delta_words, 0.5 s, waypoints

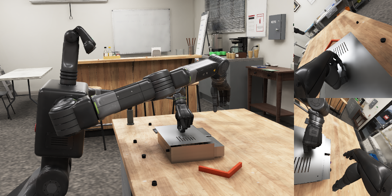R 298 311 1381, 0 100 -1, 34 1 94, 96, tips 15 -12 123, 21 106 124, 4 106 125, -13 107 122, -28 104 102. L 150 460 1499, -3 100 -2, -23 2 97, 5, tips 17 -33 107, 18 -61 108, 7 -45 63, -10 -43 56, -22 -42 51. Base. Camera 1303, -1 19 98, 100 4 0

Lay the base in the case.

R right 0 tipaway 0t500500500i500500500m500500500r500500500l500500500 L right 9 down 2 cw 2 tipleft 1 close 5t502481489i504518488m500500500r500500500l501501501 B500500500
